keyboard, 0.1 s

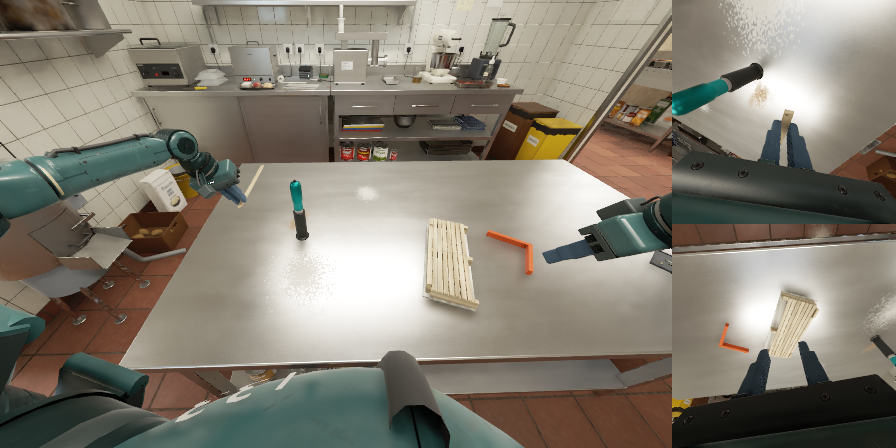R 389 291 248, -8 91 42, -98 0 -19, 40. L -281 381 533, 27 90 33, -94 32 -9, 10. Base. Head 14 42. Camera 572, 0 67 74, 100 0 0

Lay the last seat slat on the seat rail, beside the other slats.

L> d13 r17 s6 k1 q1 l3 x10
